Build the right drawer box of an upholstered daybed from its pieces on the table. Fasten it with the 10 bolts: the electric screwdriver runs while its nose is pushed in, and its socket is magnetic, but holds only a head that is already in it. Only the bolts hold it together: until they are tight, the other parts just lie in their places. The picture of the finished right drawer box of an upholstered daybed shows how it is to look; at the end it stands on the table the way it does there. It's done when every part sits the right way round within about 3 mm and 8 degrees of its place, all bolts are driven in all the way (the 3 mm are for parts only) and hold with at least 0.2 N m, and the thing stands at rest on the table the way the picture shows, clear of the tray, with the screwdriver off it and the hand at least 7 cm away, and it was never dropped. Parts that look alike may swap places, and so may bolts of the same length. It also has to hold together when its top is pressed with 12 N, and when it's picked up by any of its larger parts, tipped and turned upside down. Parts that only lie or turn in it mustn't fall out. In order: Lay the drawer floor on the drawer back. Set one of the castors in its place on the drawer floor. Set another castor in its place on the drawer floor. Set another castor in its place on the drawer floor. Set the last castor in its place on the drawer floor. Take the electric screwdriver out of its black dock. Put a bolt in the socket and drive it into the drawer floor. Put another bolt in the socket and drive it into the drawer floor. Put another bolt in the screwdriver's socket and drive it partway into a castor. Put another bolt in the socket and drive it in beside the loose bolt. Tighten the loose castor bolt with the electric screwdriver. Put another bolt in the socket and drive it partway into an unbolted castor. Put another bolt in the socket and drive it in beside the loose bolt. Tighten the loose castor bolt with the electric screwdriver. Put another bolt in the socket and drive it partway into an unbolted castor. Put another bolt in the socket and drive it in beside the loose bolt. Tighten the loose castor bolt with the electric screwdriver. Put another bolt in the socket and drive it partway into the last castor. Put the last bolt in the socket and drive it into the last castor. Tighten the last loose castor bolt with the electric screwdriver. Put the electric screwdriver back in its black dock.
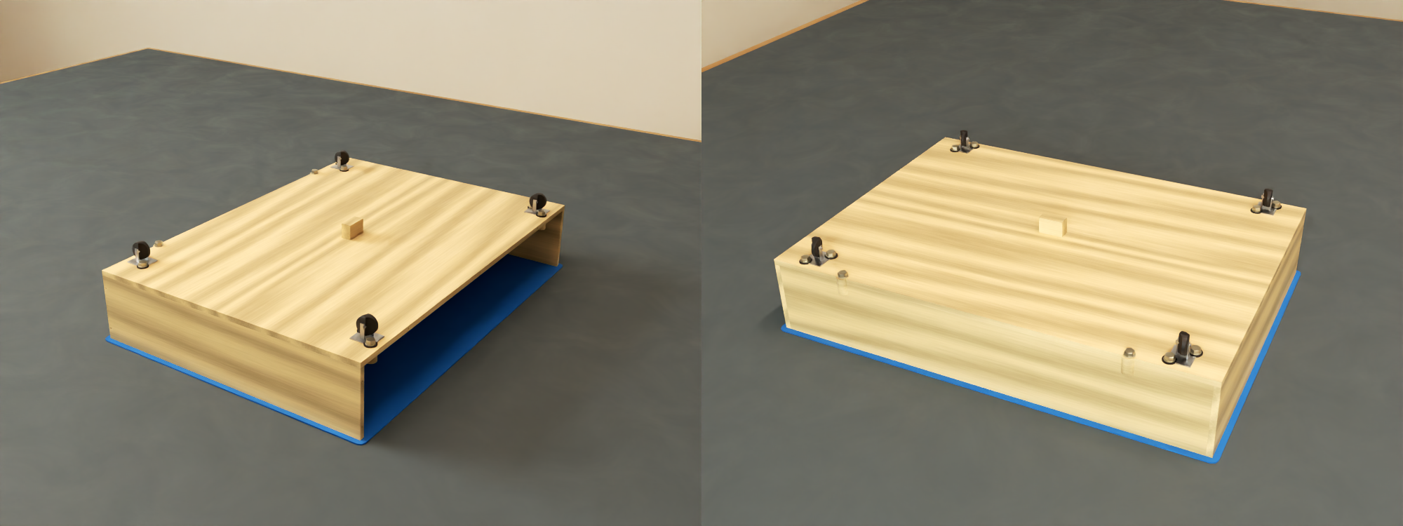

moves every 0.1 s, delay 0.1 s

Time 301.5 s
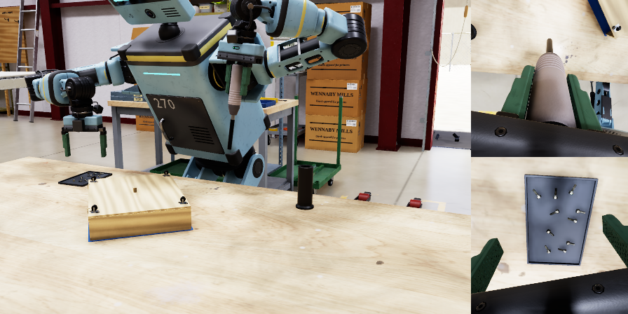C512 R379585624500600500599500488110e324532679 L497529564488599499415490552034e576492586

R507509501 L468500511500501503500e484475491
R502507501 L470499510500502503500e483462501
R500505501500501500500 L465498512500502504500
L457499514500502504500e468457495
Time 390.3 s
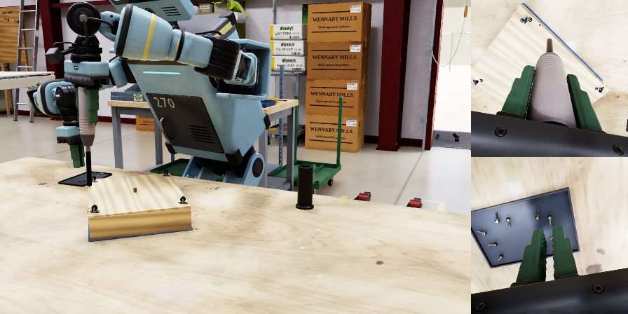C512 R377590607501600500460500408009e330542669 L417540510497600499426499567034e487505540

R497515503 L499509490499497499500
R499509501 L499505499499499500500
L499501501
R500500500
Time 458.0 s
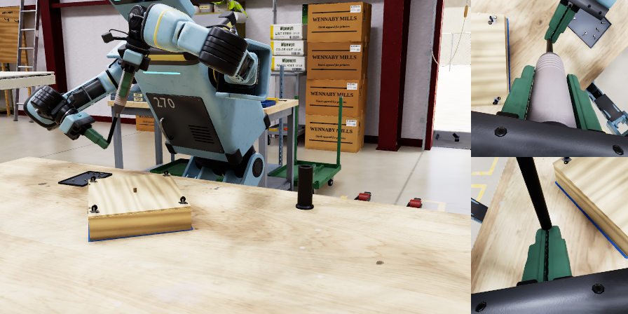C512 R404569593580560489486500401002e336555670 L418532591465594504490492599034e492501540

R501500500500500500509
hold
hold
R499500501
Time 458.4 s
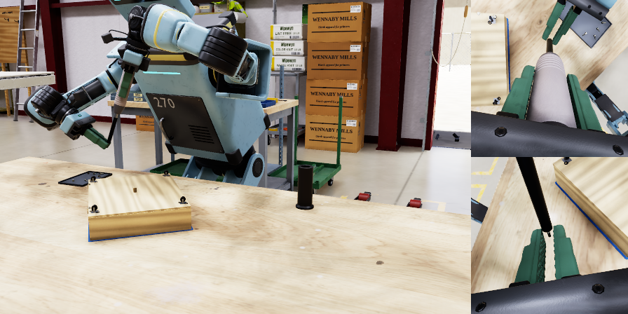C512 R405569593580560489486500401011e336555670 L418532591465594504490492599034e492501540

R494502502499498500500 L503495498500499500500
R489504503498496500497 L506493495500497499500
R490505504495493502500 L502495487501492497500
R493505504492488504504 L495499480502487495500
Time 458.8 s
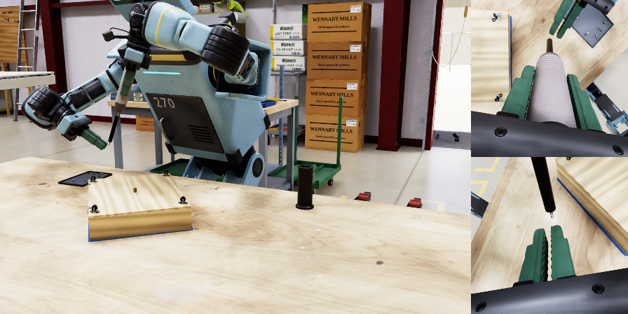C512 R402570594580560491491497400006e336555671 L419531590466594503486492599034e494501539

R495505504491486504500 L491503477503485494500
R496505505491485504500 L490506476503484494500
R496505505491485505500 L490506476503484493500
R497504504490485504500 L490506476503484493500
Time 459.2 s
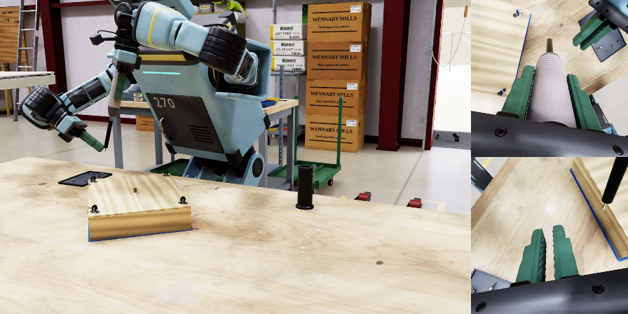C512 R399572597577564499513484402010e336555669 L415533579475597500463490592034e492501540

R497505504490486504500 L489505477503484494500
R496505504491486504500 L489505477502484494500e491497502
R496505504491485505500 L490505477502484494500
R497505504491485505500 L490505477502484494500
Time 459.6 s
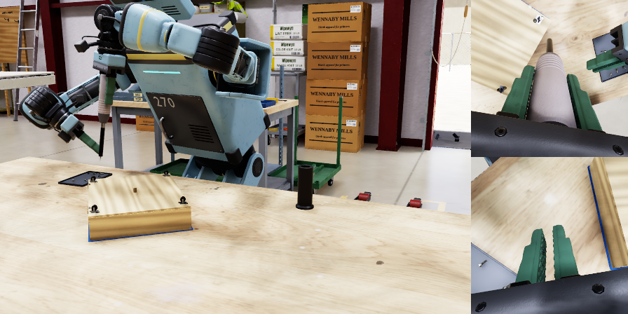C512 R398574598572569506535471411010e337554667 L410535569486599499440492580034e488501540

R497505504491486504500 L490509477503484494500
R495504503490486504500 L490511478503486495500
R496505504490486504500 L493513485501491496500
R496505504491485504500 L497512494500495498500
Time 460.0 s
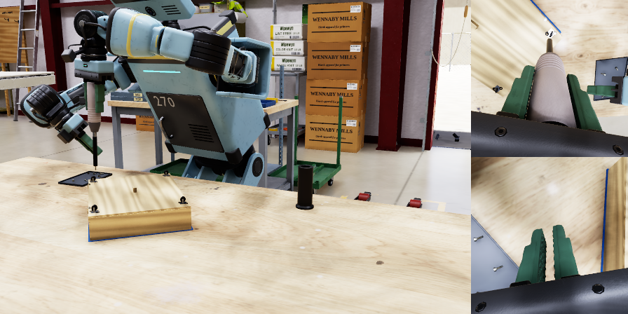C512 R396577600565575511556462426010e337553665 L406540559495600502423495564034e483502541

R496505504491485504500 L499507499
R496505503491486505500 L500501500
R496504503491486505500
R496504503490485504500
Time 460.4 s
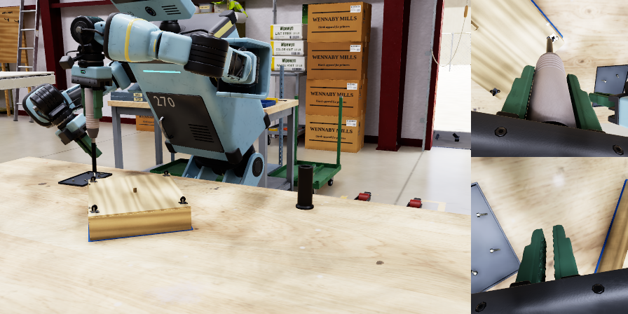C512 R394579602557581514573457447010e337552664 L406543558496600501422496562034e482504541

R496505503490485504500
R496505503491486504500
R496504503491486504500
R496505503491486504500
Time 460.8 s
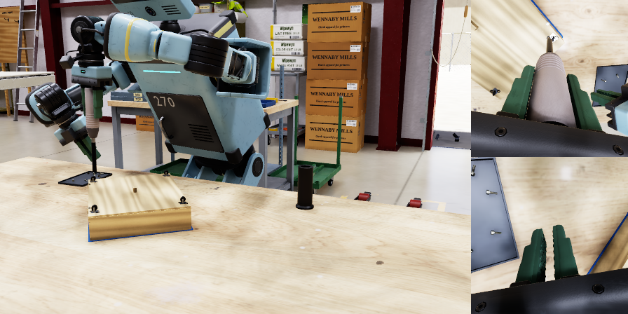C512 R392581603549586513585456472010e337551665 L406543558496600501422496562034e482504541

R496505502491486504500
R496504502490485504500
R496504502490485505500
R496505502491486505500
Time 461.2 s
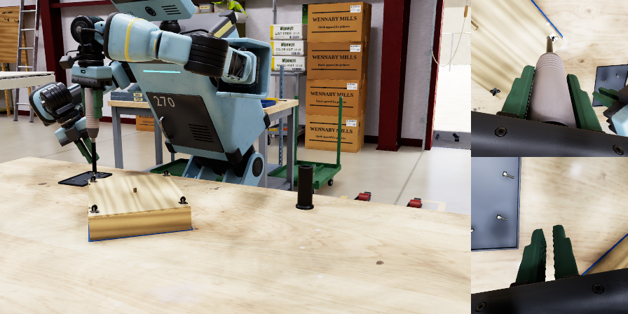C512 R390583604540591510591460498010e336551666 L406543558496600501422496562034e482504541

R496505502491486504500
R496504502490485504500
R496504502490485504500
R496504502491486504500e494497506
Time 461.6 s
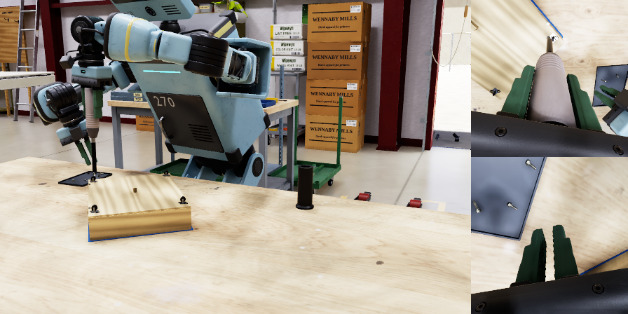C512 R388585604532595504591468525010e335551668 L406543558496600501422496562034e482504541

R496504502491486504500 Le501497500
R495504502491486504500
R496503502490486504500
R497504503490486504500
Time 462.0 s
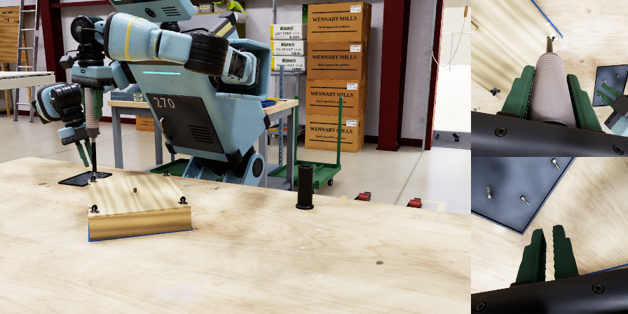C512 R386587605526596497585478548010e333550670 L406543558496600501422496562034e482503541

R497504503491485504500
R496505502491485504500
R496508501491486504500
R497512501491487504500
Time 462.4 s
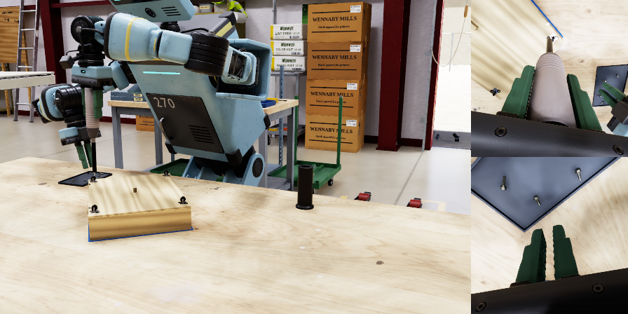C512 R385589606522597489572492568010e331550675 L406543558496600501422496562034e482503541

R498515501494491503500
R499514500
R499509500
R500503500500500500500
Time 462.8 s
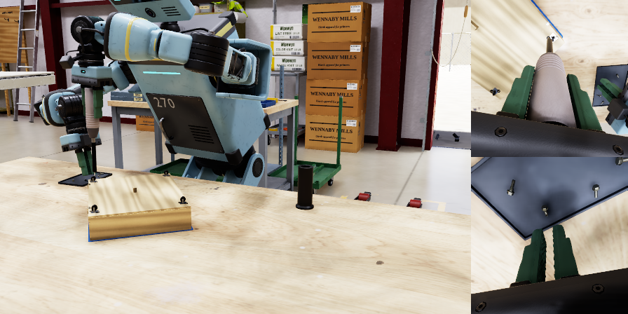C512 R384595606520597484565499576010e331552679 L406543558496600501422496562034e482503541

hold
R500500500
hold
hold
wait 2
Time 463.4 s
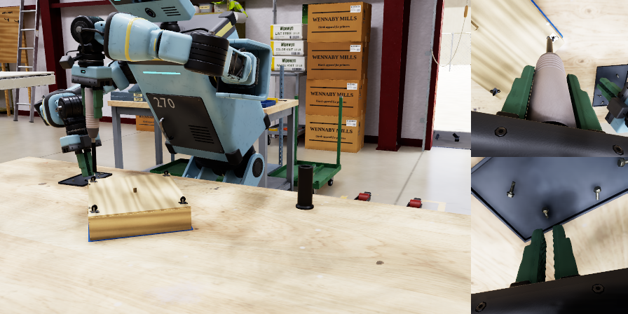C512 R384596606520597484565499576010e331552679 L406543558496600501422496562034e482503541

hold
hold
hold
hold
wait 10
